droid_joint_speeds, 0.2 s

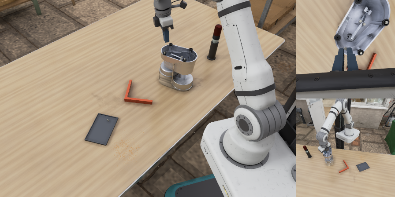R joints 77 35 87 -7 64 108, 157 -561 995, -14 7 -99, 4 100 7, 6. Torso joints 505. Base. Camera 508 372 1679, -19 -65 -74, -96 27 1

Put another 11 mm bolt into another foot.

[-0.10, 0.16, -0.01, -0.75, -0.06, 0.72, 0.95, 0.000, 0.000, 0.000, 0.00]
